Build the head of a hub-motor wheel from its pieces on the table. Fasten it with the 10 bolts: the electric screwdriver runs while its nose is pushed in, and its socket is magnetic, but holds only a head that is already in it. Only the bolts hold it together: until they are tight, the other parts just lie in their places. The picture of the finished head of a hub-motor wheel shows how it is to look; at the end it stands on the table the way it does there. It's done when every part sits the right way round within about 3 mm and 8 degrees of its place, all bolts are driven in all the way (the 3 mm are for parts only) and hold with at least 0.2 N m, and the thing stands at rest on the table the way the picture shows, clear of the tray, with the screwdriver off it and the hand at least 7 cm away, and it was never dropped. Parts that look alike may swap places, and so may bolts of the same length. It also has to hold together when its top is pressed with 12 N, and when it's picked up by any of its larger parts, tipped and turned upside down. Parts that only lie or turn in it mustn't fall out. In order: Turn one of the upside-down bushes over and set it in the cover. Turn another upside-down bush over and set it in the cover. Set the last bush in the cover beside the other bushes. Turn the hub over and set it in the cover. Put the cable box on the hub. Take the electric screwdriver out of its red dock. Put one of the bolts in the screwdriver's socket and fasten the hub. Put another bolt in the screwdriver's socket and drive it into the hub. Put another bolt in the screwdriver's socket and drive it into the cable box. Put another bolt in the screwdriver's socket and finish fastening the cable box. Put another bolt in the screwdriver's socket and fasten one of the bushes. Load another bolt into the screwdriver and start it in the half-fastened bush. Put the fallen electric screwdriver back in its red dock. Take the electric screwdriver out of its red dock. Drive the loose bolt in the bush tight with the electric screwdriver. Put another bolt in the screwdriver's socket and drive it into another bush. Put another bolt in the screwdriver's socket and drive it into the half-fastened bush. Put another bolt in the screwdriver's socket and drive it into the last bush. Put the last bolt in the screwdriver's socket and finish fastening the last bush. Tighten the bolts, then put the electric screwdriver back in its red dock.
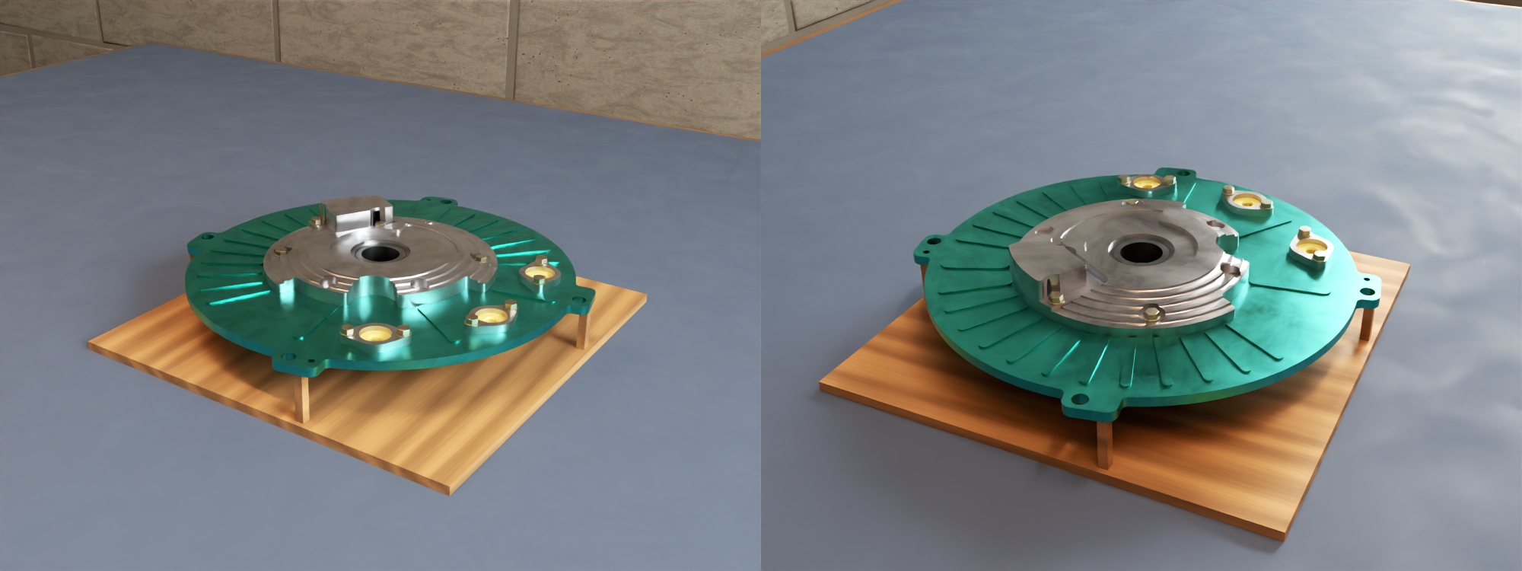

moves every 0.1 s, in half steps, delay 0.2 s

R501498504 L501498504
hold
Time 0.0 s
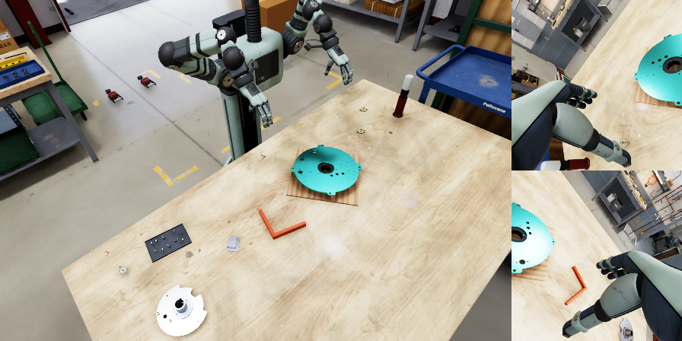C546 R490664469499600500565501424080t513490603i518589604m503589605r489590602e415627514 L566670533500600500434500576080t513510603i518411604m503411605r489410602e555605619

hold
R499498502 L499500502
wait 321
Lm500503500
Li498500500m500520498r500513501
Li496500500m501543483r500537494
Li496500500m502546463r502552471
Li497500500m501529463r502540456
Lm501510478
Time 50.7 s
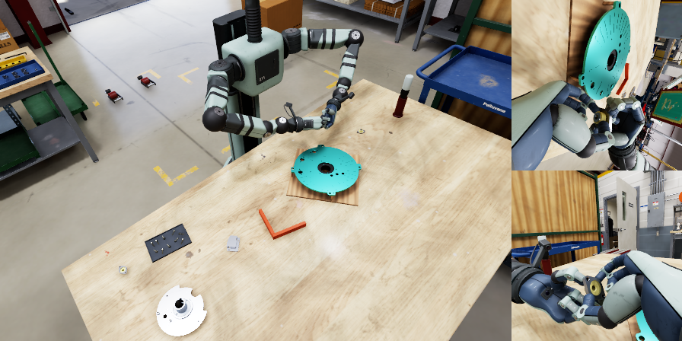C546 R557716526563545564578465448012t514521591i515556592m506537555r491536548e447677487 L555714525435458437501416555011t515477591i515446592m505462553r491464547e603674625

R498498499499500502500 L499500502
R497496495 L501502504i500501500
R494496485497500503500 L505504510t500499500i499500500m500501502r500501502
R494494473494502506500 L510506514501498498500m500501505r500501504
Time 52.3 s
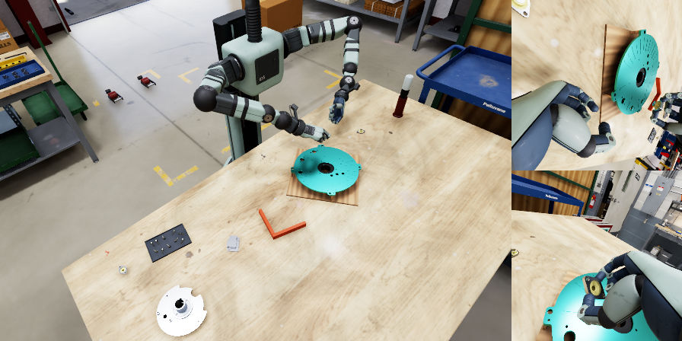C546 R548718496537587532585481452012t514521591i515556592m506537555r491536548e443654490 L567720537429491430478408534011t515477591i514444592m505464562r491466555e602662639

R465518478479506527500 L512504514516500482500
R461522485479504527500 L513500513516502482500
R456528492481504525500 L511500512516502484500
R459534495482504524500 L510500514516500484500
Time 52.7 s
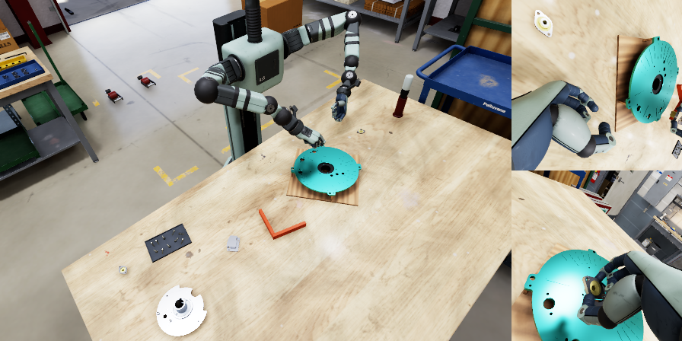C546 R541722490520597516586491450012t514521591i515556592m506537555r491536548e445647492 L570721540429509430466409523011t515477591i514444592m505464562r491466555e600656640

R465538499485504520500 L511498512513500485500
R472536503489504515500 L508498509510500489500
R477532505492502512500 L506500508508500490500
R486522504496500507500t501503498 L503500505506500494500
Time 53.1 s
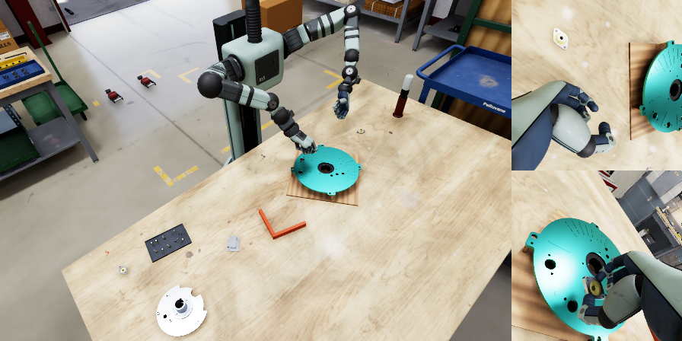C546 R533729488505600504586498449012t514521591i515556592m506537555r491536548e448645493 L573722543430523432457411514011t515477591i514444592m505464562r491466555e599651639

R493514502497500503500
L497498501
hold
Rt499502499
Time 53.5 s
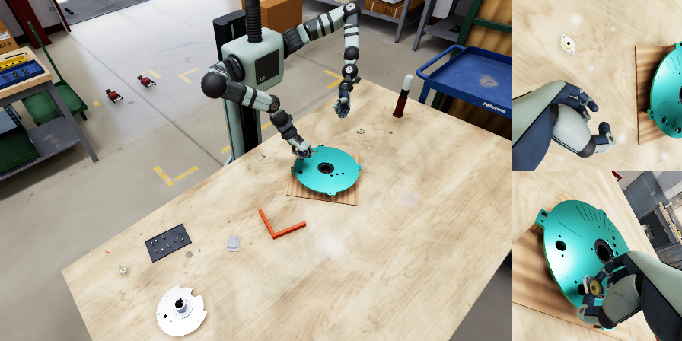C546 R529734489499600500586501448012t515522590i515556592m506537555r491536548e451645493 L574722543432529433453412510011t515477591i514444592m505464562r491466555e599649638

hold
hold
hold
hold
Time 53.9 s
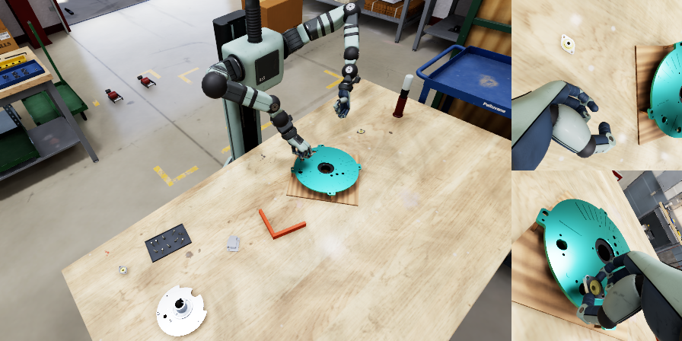C546 R530734489499600500586501448012t515522590i515556592m506537555r491536548e451645493 L574722544432529433453412510011t515477591i514444592m505464562r491466555e599649638

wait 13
R499502502497500495500
R500506500494498487500
R498510499491496482500
R500512500488496477500
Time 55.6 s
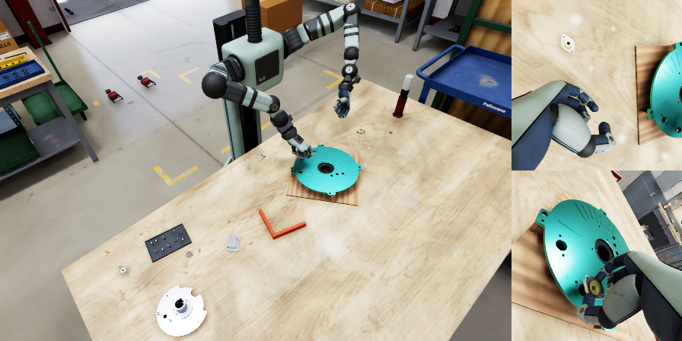C546 R530734489500600499585499448012t515522590i515556592m506537555r491536548e451646492 L574722544432529433453412510011t515477591i514444592m505464562r491466555e599649638

R499510502490498480500e471540486
R497506501493500489500
R497504501
R499504502
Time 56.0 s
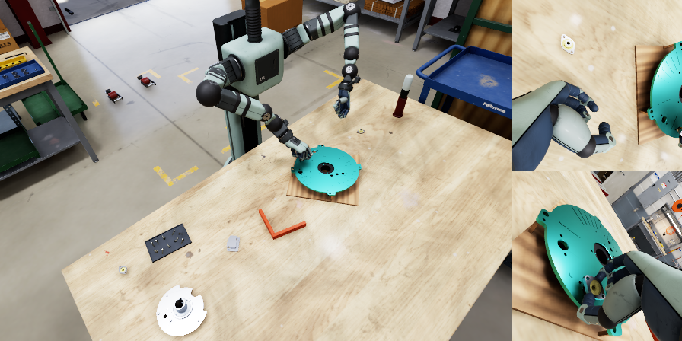C546 R530737488515599492585483451012t515522590i515556592m506537555r491536548e445653490 L574722544432529433453412510011t515477591i514444592m505464562r491466555e599649638

R499500502
R497500503
R497500503504498506500
R499502502510498516500
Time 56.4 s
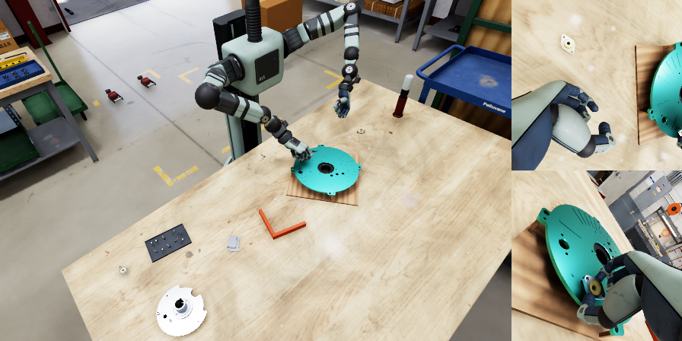C546 R530738488516598491585481451012t515522590i515556592m506537555r491536548e444654489 L574722544432529433453412510011t515477591i514444592m505464562r491466555e599648638

R502502501512500521500
R503500499510502520500
R500500500506500513500
R500500500502500507500
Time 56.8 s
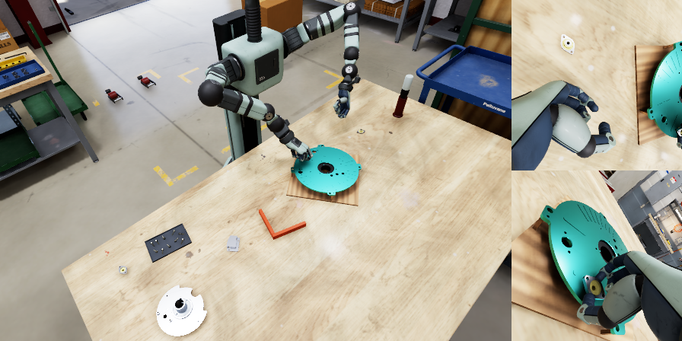C546 R530738489507600497587493451012t515522590i515556592m506537555r491536548e449651490 L574722543432529433453412510011t515477591i514444592m505464562r491466555e599648638

R498500499501500503500
hold
hold
hold
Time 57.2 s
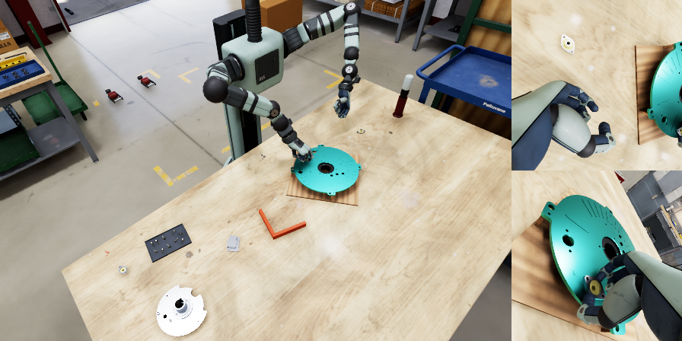C546 R530739489500600500587500450012t515522590i515556592m506537555r491536548e452649491 L574722544432529433453412510011t515477591i514444592m505464562r491466555e599648638

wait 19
Rt500501500i500498500
Rt500499500i500500501
Ri500501500
hold
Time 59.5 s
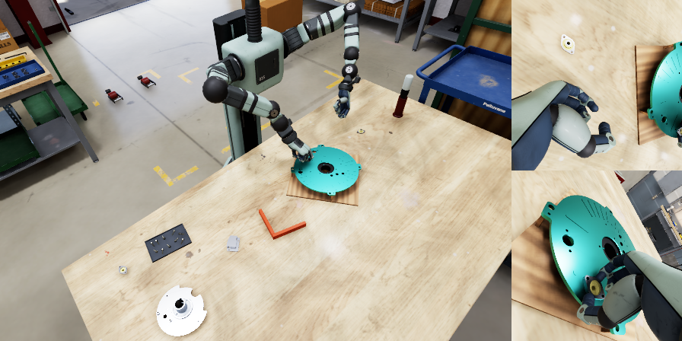C546 R530739488500600500587500451013t515521591i515556592m506537555r491536548e452649491 L574722544432529433453412510011t515477591i514444592m505464562r491466555e599648638

Rt500499500i500502500
Rt500498500i500502500
Rt499494500i499507500m500500501r500500501
Ri499507500m500500504r500499504
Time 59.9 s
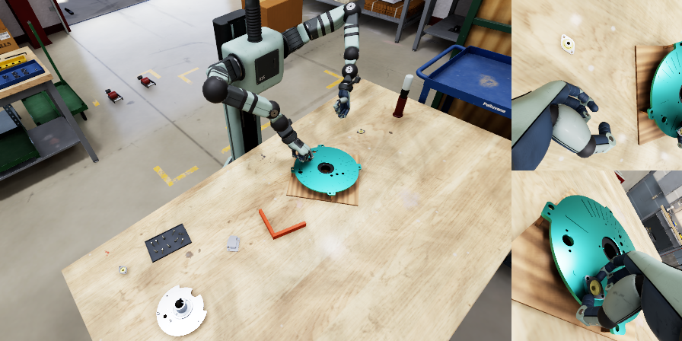C546 R530739488500600500587500451015t515519591i515558592m506537555r491536548e452649491 L574722544432529433453412510011t515477591i514444592m505464562r491466555e599648638

Rt499498500i498507500m500500505r500498505
Rm500500505r500499505
R499496502m500500504
R499492502t500502500i500499500r500500502
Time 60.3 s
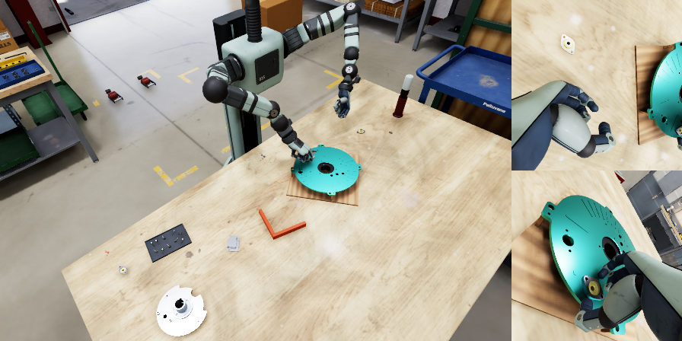C546 R530739488500600500587500451023t514515591i513565591m506537559r492534552e452649491 L574722544432529433453412510011t515477591i514444592m505464562r491466555e599648638

R500480500t500504499i500495499m499500500r501500500
R498468499t500504499i501494499m500500497r500500498
R496454499
R494442498t500497501i500501501m500500502r500500502
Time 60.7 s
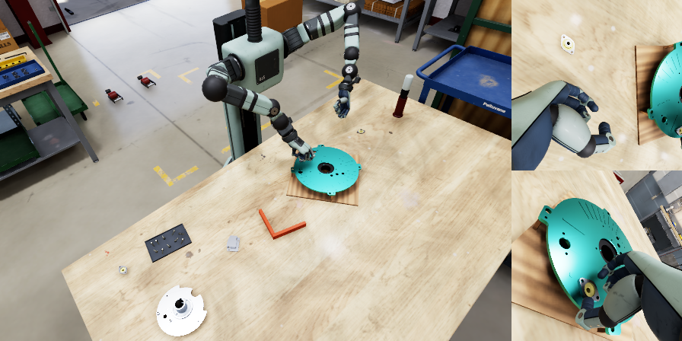C546 R530736488500600500587500451019t513518590i514563591m505537561r492534554e451648491 L574722543432529433453412510011t515477591i514444592m505464562r491466555e599648638

R491432495t500496501
R490428492e472472514
R488428492
R486432491
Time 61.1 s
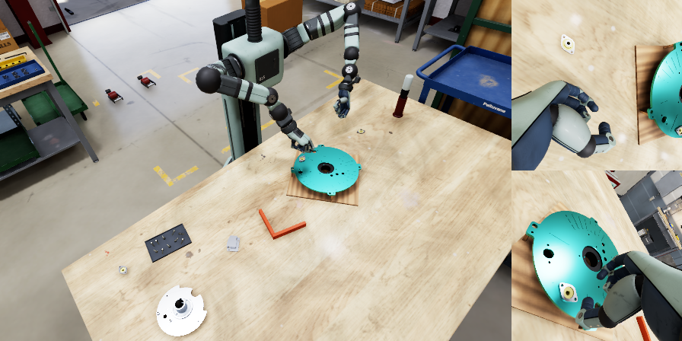C546 R529723487500600500587500450020t513516591i514562592m505537562r492534555e447641494 L574722544432529433453412510011t515477591i514444592m505464562r491466555e599648638

R486440491
R488452492
R491466495
R495480496
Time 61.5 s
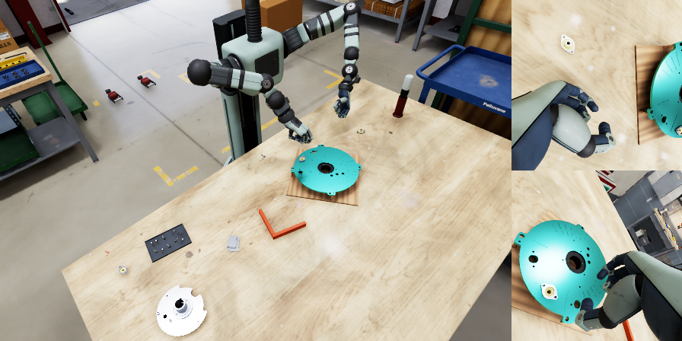C546 R527709485500600500587500450021t513516591i514563592m505537563r492534556e440636498 L574722544432529433453412510011t515477591i514444592m505464562r491466555e599648638

R496490499
hold
hold
hold
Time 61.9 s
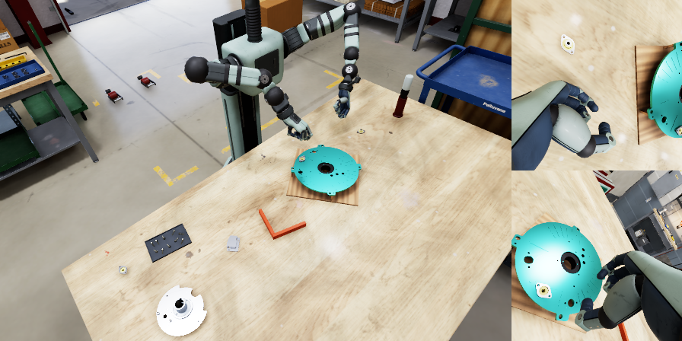C546 R526705484500600500587500450021t513516591i514563592m505537563r492534556e438634499 L574722544432529433453412510011t515477591i514444592m505464562r491466555e599648638

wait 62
Li500501500
L501498503501500498500t500498499i500502499
L507498504504500495500t500496498i501504498m500500499r500500499
L513496506505500491500t500493498i501506498m500500497r500500497
L516494507508502488500t500495498
L521494507512502483500t500502501i500498502m500500502r500500502e492478485
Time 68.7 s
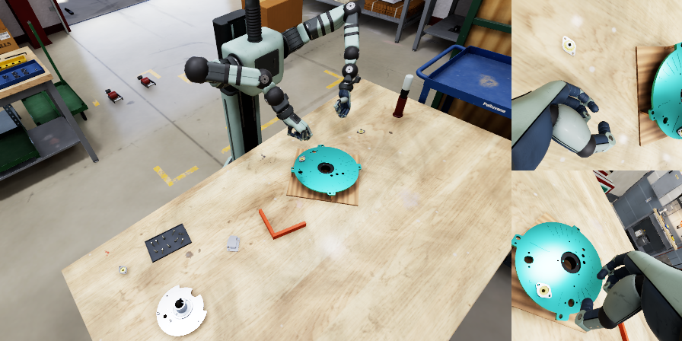C546 R526705484500600500587500450021t513516591i514563592m505537563r492534556e438634499 L575722544432531433452413509008t515476590i515446591m505464562r491466555e598648638

L526494504516502478500i499496502m500500502
L529494501519502475500
L528498499519502473500m500500501
L528500499519502473500
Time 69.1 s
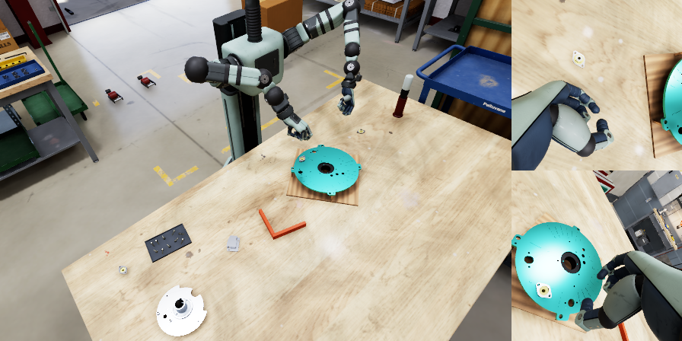C546 R526705484500600500587500450021t513516591i514563592m505537563r492534556e438634499 L580722545436545438441419502006t515474590i515447591m505464561r491466555e597643635

L528502499519504473500
L527502496519504473500
L525504495519504473500
L524506497519504473500
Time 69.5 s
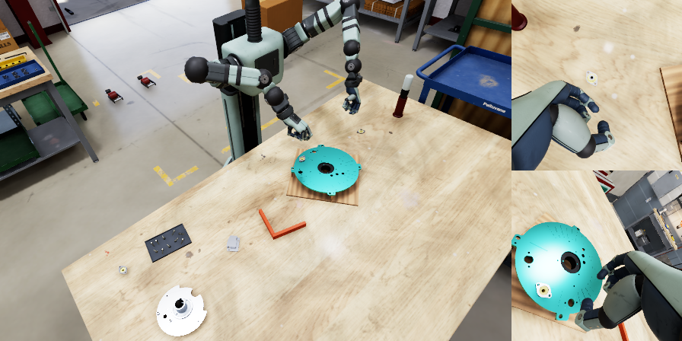C546 R526705484500600500587500450021t513516591i514563592m505537563r492534556e438634499 L587722545446565447426433493008t515475590i515445592m505464562r491466556e592634626

L521506499521504475500
L520506496521504475500
L521510494521504475500
L521512494521504475500
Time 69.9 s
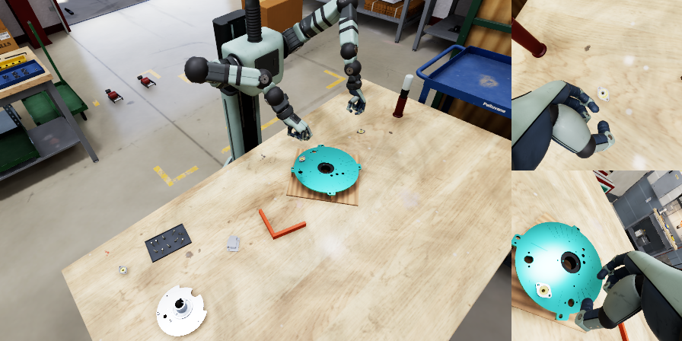C546 R526705484500600500587500450021t513516591i514563592m505537563r492534556e438634499 L593724544459582460414451487008t515475590i515445592m505464562r491466556e586629613

L518514495521504473500
R499498502 L518516495521506473500
L518518495521506475500
L519524494520504477500
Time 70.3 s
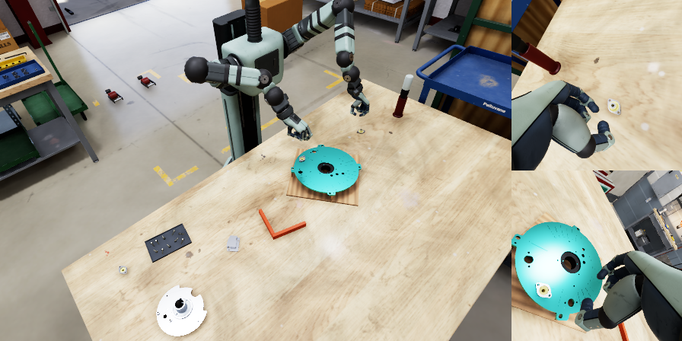C546 R526705484500600500587500450021t513516591i514563592m505537563r492534556e438634499 L598727543476594476406471483008t515475590i515445592m505464562r491466556e579628599

L518532495520504477500
L514536496517504480500
L512534495511504485500
L509528499508504490500
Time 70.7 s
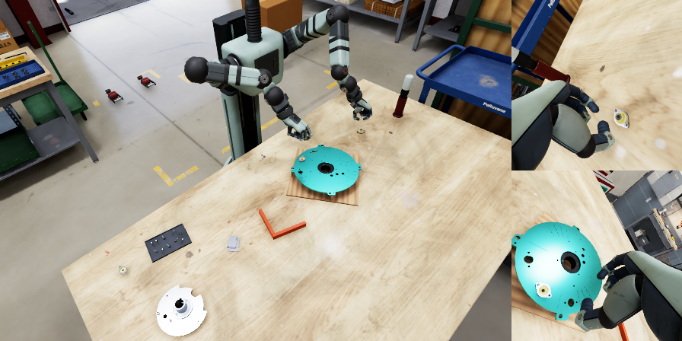C546 R526705484500600500587500450021t513516591i514563592m505537563r492534556e438634499 L603734542494600494401493484008t515475590i515445592m505464562r491466556e571635582

L504520501504502495500
L499510502
hold
L501500503500500500500
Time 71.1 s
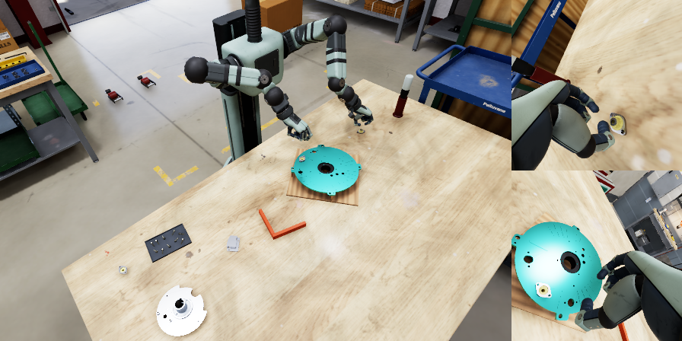C546 R526705484500600500587500450021t513516591i514563592m505537563r492534556e438634499 L605740541500600499401500486008t515475590i515445592m505464562r491466556e569639578

hold
L499498504
hold
L499498502
hold
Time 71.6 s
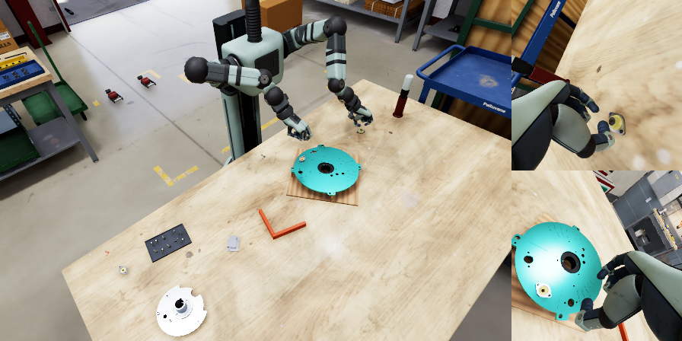C546 R526705484500600500587500450021t513516591i514563592m505537563r492534556e438634499 L605740541500600499401500486008t515475590i515445592m505464562r491466556e569639578

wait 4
L499500502
L501504503
L501510503
L501516504
L499520504
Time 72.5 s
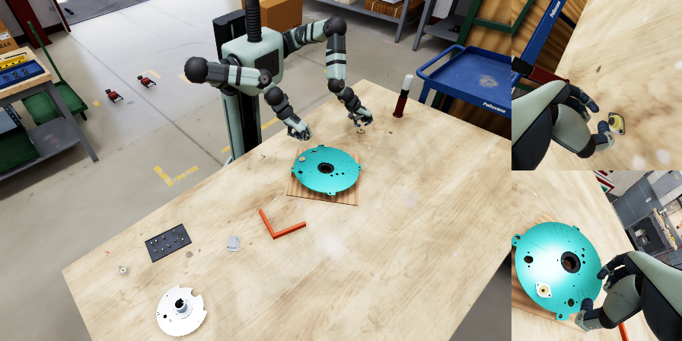C546 R526705484500600500587500450021t513516591i514563592m505537563r492534556e438634499 L605741541500600499401500486008t515475590i515445592m505464562r491466556e569640578

L499522504
L499520504
L499518504
L499514502
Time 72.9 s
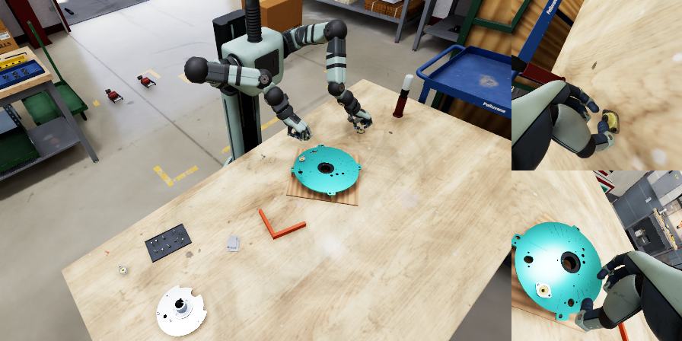C546 R526705484500600500587500450021t513516591i514563592m505537563r492534556e438634499 L605745542500600499401500486008t515475590i515445592m505464562r491466556e570643576

L499510502
hold
hold
L499500502502500501500t500499500i500501500
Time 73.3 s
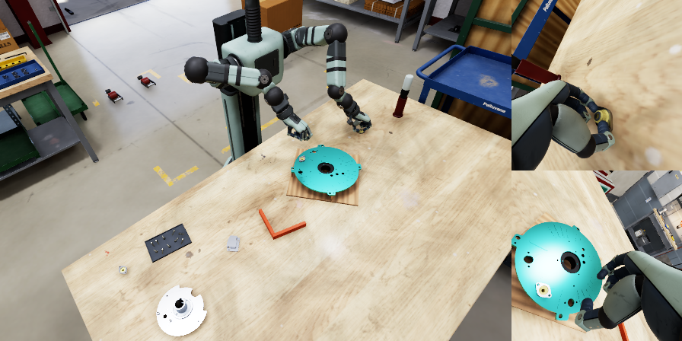C546 R526705484500600500587500450021t513516591i514563592m505537563r492534556e438634499 L605748542500600499401500486008t515475590i515445591m505464562r491466556e570645575

Lt500495500i501504500
hold
Lt500501500i500504500
Lt500501500i500501500
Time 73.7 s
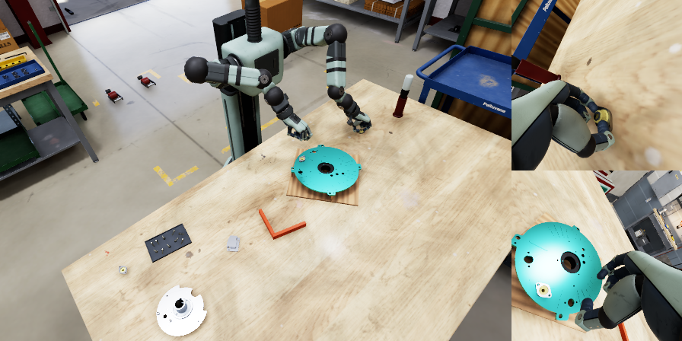C546 R526705484500600500587500450021t513516591i514563592m505537563r492534556e438634499 L605748542500600500401500486006t515474590i515446591m505464562r491466556e570646575

Lt500498498i500503498m500500499r500500498
Lt501495498i501503498m500500497
Lr500500497
Li501504499m500500497
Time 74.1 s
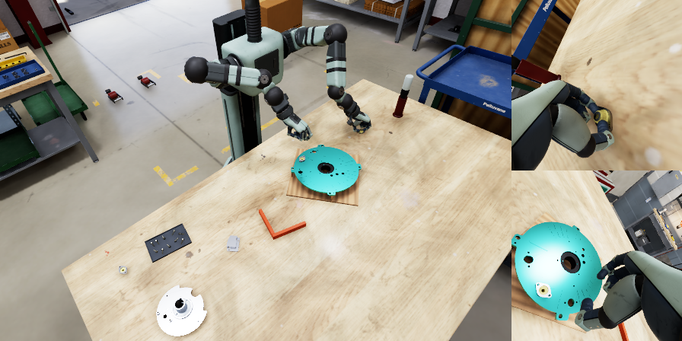C546 R526705484500600500587500450021t513516591i514563592m505537563r492534556e438634499 L605748542500600500401500486005t514474590i515449591m505464562r491466555e570646575

Lm500500497r500500498
Li500504499r500500498
Lm500500497r500500498
Ri500501500 Lt500496498r500500498
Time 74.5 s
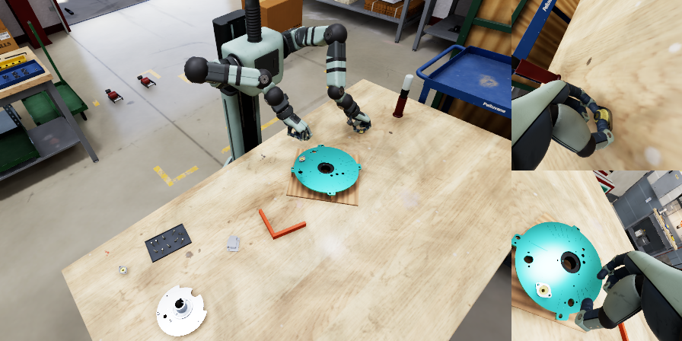C546 R526705484500600500587500450021t513516591i514563592m505537563r492534556e438634499 L605748542500600500401500486004t515473590i516449591m505464558r491466552e570646575

R501496503501500498500 L499494502m500500497r500499498
R505494504503498497500 L501488503r500499498
R509492505506498496500 L502474501497500501500i501504498m500499498r500499498
R511492506510496495500 L500460500494500504500r500499498
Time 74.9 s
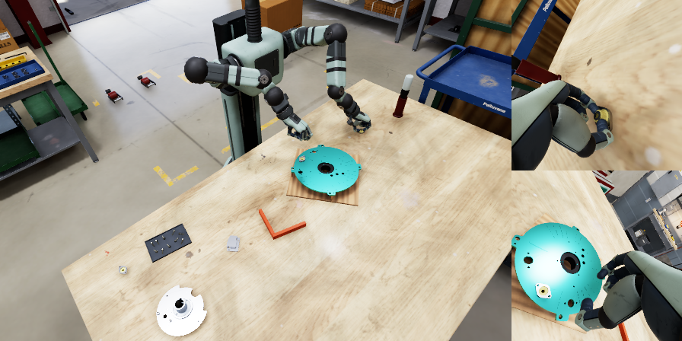C546 R526705484501600501587499451022t513516591i514563592m505537563r492534556e438634499 L605747542500600500401500486004t515473590i515449591m505464554r491465549e570645575

R515492507513494492500 L496448499489498507500t500496499m500499499
R519492506514494488500 L492442498486498510500r500499499e517458544
R523494507516492484500 L491442495481498513500
R524496510518492485500 L491446495478496516500
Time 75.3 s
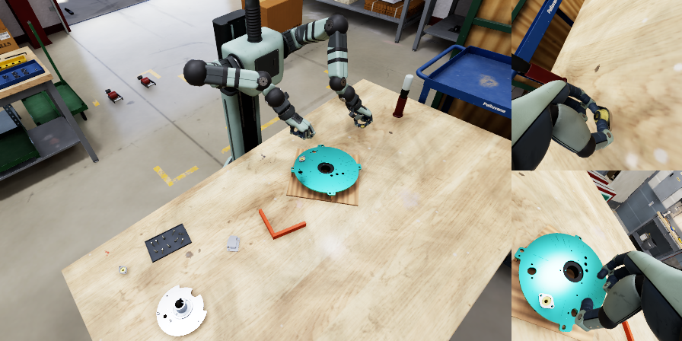C546 R529704485506599509589499454022t514516591i514564592m505537563r492534556e437636498 L604739541496600494401496485005t514473590i515449591m505463553r491464547e571639580

R523496512518492485500 L488454492474494521500
R525496512518492485500 L486462491474496523500
R525496512518492485500 L485470493474496521500
R526496511518492483500 L486474491472496520500
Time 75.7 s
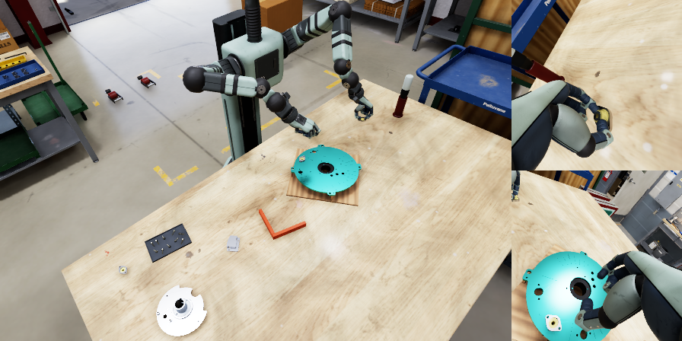C546 R536703488517595525591494459022t514516591i514564592m505537563r492534556e436641495 L601727538482595474404477485005t514473590i515449591m505462553r491464547e578629595

R524498510516494482500 L487476489472496522500
R523498512516494482500 L486480491474496523500
R525500512516492482500 L486484491474496523500
R525504512516492482500 L484484491474496523500
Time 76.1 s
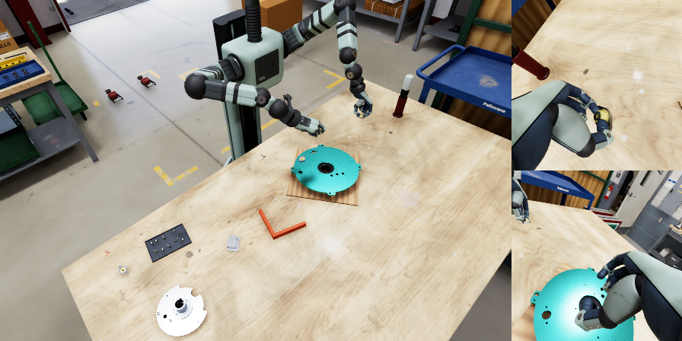C546 R542702490528588538592487463022t514516591i514564592m505537563r492534556e437647493 L597721535468583455410459488005t514473590i515449591m505462553r491464547e584629608

R528504511516494482500 L484486491474496523500
R526502511516494484500 L487488489474496523500t501496498
R525502512516494484500 L486490491476498522500
R527502513516494482500 L486490491476498522500
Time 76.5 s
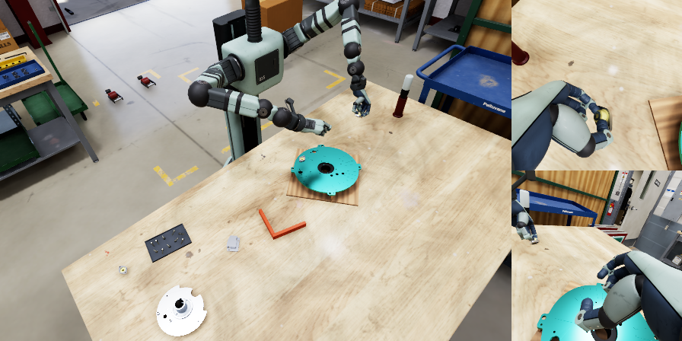C546 R547702493535580549592481466022t514516591i514564592m505537563r492534556e439652491 L594718532458568440417444494005t514473590i515449591m505462553r491464547e589632616

R527502513515494480500e518544489 L487490489474498523500
R526504517515494480500 L487492489473498525500
R528504518517496480500 L485492489473498525500
R530504518516496482500 L483492486474498523500
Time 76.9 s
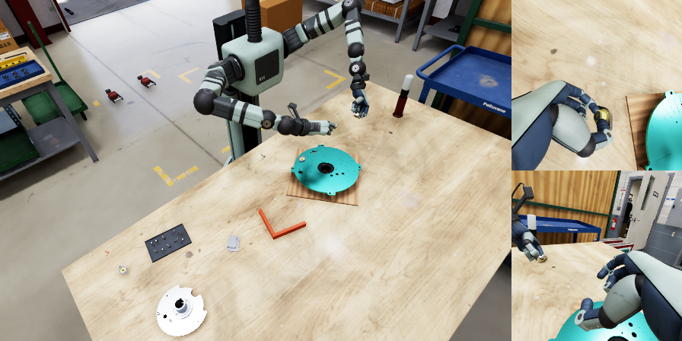C546 R555703496543566561590471467022t514516591i514564592m505537563r492534556e443661488 L591715529448545427430429507004t515473590i515449591m505462553r491464547e596641626

R532506519514496482500 L483494486475498524500
R532508519515496480500 L482494486475498524500
R533508521515496480500 L482496486474500523500
R534510524515496480500 L482496486474500523500
